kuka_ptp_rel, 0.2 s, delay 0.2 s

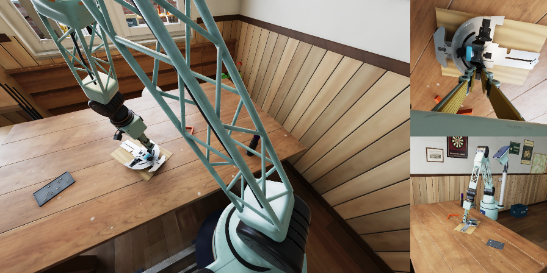R joints -30 34 121 -24 25 -72, 616 267 810, 10 -15 -98, 84 55 0, 17. Torso joints 12. Base. Head -25 49. Camera 50 177 1438, 59 -28 -76, -43 -90 0

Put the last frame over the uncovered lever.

GRIP(31.6)
